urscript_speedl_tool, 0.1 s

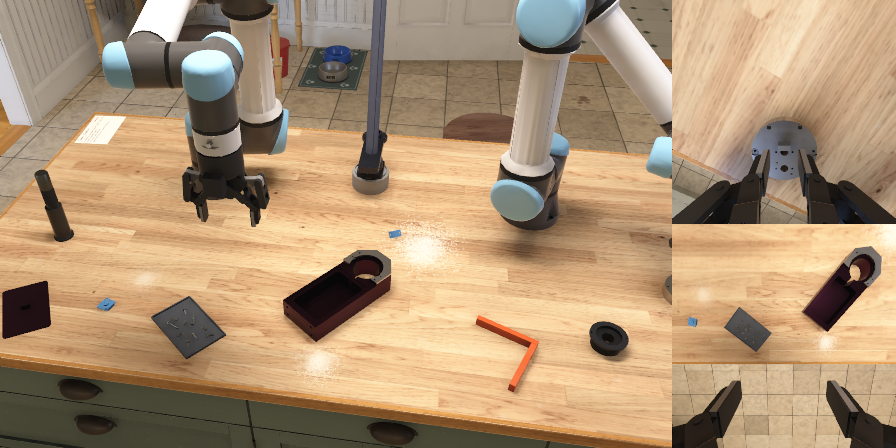R -195 699 870, 0 100 0, 99 0 -16, 85. L 752 934 973, 0 100 0, -35 0 94, 31. Camera 1025, -1 64 77, 100 1 0

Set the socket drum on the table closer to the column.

speedl(in_tool([0.000, 0.000, 0.000, 0.00, 0.00, 0.00]), a=5) # right
rq_move(1) # right
speedl(in_tool([-0.009, 0.008, 0.061, 0.00, 0.00, 0.00]), a=5) # left
rq_move(164) # left
